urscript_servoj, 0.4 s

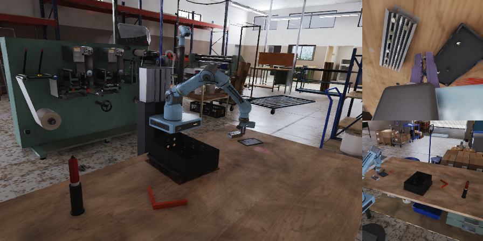R joints 8 55 37 95 -38 48 -90, 576 186 47, -9 19 -98, 91 41 0, 6. Torso joints 480. Base. Camera 1346 -1223 559, -67 69 -28, 71 71 4
servoj([0.1329, 0.9523, 0.6377, 1.6561, -0.6667, 0.8444, -1.5775])
rq_move(234)
set_torso([0.480])
set_base([0.000, 0.000, 0.0000])

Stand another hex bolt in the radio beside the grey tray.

servoj([0.1593, 0.9088, 0.6407, 1.7756, -0.5258, 0.6417, -1.3065])
rq_move(242)
